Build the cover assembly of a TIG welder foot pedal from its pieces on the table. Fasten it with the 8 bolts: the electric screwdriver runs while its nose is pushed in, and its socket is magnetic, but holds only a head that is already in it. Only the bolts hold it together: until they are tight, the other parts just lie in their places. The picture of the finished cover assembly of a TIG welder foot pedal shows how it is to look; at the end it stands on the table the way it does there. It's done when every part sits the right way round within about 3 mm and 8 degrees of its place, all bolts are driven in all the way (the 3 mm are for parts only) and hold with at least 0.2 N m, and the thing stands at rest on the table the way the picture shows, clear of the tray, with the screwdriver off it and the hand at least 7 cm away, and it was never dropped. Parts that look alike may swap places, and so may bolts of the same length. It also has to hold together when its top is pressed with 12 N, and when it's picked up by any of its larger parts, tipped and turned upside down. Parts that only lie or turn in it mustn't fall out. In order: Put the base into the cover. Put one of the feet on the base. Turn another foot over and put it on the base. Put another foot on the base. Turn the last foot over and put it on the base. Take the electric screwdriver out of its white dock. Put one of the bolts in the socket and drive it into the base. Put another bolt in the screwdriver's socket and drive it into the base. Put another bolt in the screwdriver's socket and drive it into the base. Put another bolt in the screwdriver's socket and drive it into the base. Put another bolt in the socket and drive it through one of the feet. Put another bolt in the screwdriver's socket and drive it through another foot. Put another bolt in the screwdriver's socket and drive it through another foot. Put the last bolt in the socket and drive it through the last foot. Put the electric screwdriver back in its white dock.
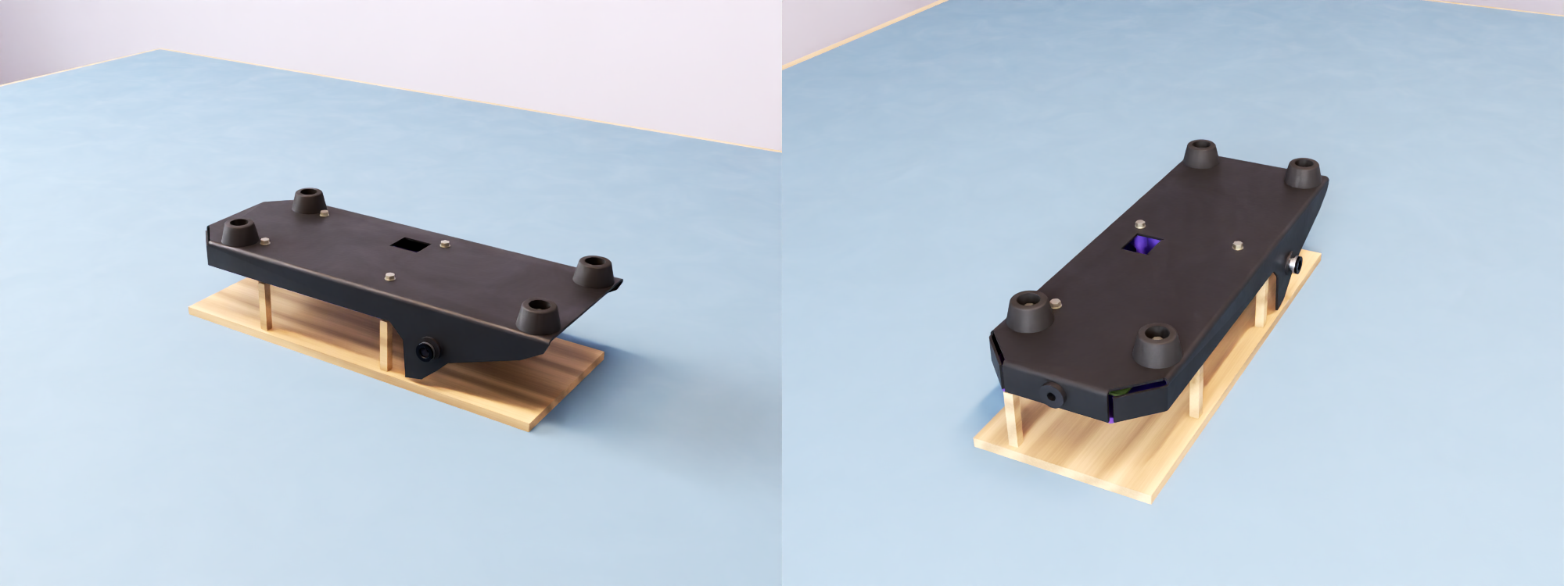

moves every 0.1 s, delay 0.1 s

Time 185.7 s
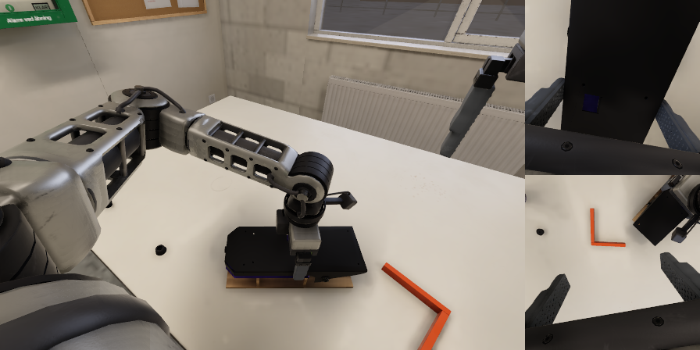C540 R563537293500600500418500557110e604510240 L517611318500600506501506400105e450543336 E535540

L500500501499501500500
L500500501497501500500
L500501501496500500500
L499502500497499500500
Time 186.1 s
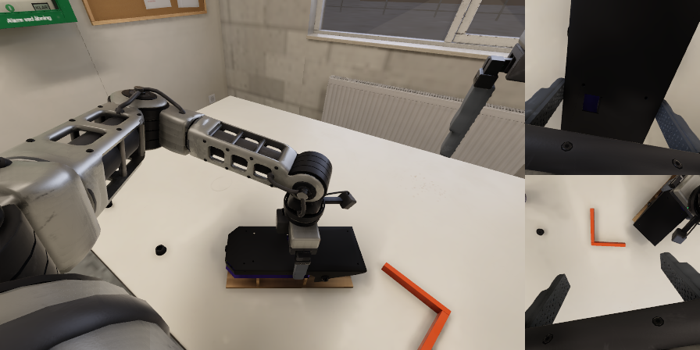C540 R563537293500600500418500557110e604510240 L517612318500600502500502400105e449544336 E535540

L499502500497500500500
L499502500
L499502500
L499502499
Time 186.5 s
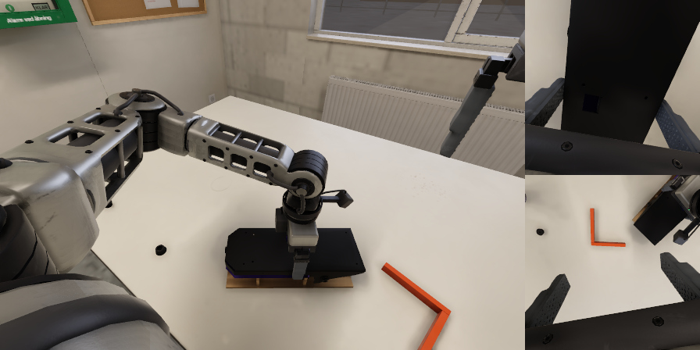C540 R563537293500600500418500557110e604510240 L517614318500600500500500400105e448545335 E535540

L500502499
L500502500
L500501500
L500500500
